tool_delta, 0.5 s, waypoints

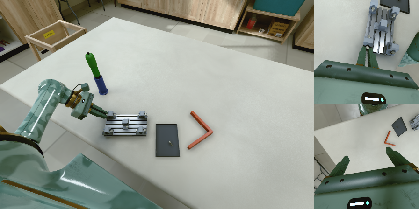R 310 138 95, 0 100 1, -87 0 50, 110. L -236 568 385, 69 72 -2, -1 -1 -100, 8. Base. Camera 606, 0 79 61, 100 0 0

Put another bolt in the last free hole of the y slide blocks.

R500500500500500500500 L501500500500500500492 B500500500
